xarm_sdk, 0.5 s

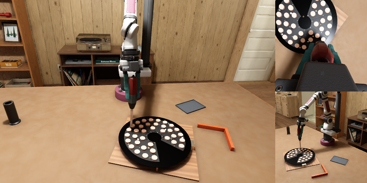R 357 -28 195, 25 4 -97, 17 -98 1, 32. Camera 951 -117 520, -88 16 -46, 16 99 4
arm.set_servo_cartesian([357.4, -28.2, 194.9, 179.5, -14.8, 10.2])
arm.set_gripper_position(340)

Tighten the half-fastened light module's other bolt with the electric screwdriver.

arm.set_servo_cartesian([375.6, 4.4, 196.4, 179.8, -15.0, 8.4])
arm.set_gripper_position(210)
